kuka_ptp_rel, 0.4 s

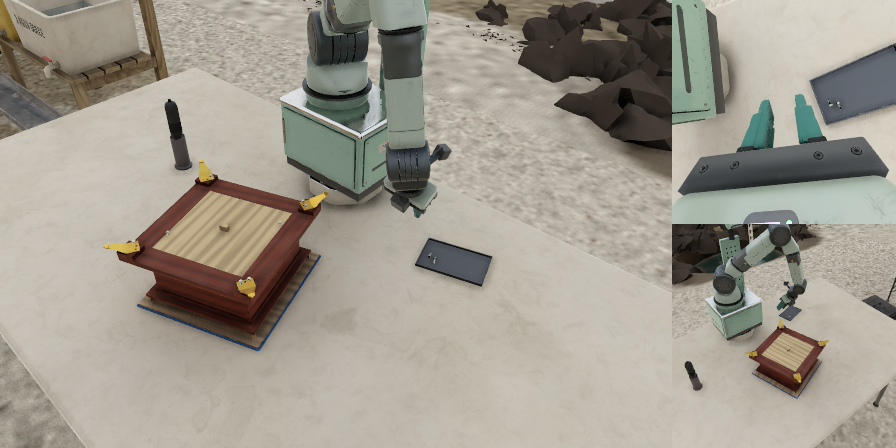R joints -57 45 4 120 23 44 38, 90 269 879, -49 -23 -84, -10 97 -21, 30. Camera 862 762 1583, -56 -52 -64, -68 73 0

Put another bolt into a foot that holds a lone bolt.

PTP_REL {A1 1.47, A2 12.15, A3 5.87, A4 -11.18, A5 -2.66, A6 -0.76, A7 -11.36}
